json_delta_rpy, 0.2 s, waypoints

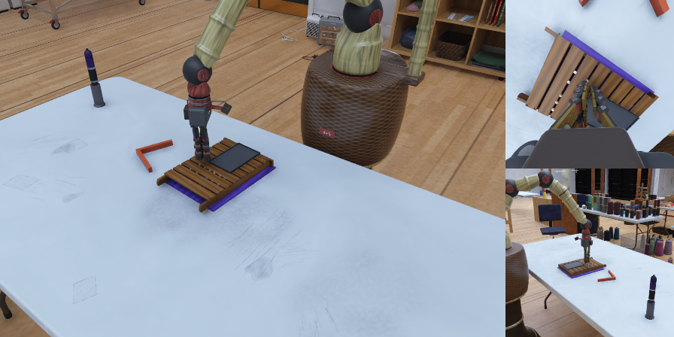R 593 -234 78, 0 0 -100, -86 -51 0, 6. Base. Camera 1427 565 828, -66 -48 -58, -59 81 0

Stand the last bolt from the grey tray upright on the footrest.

{"arm": {"position": {"x": 19.6, "y": -17.5, "z": -0.7}, "rotation": {"roll": -0.4, "pitch": -0.3, "yaw": -15.0}, "grip": 0.03}, "base": {"forward": 0.2, "left": 0.1, "turn_left": 0.0}}
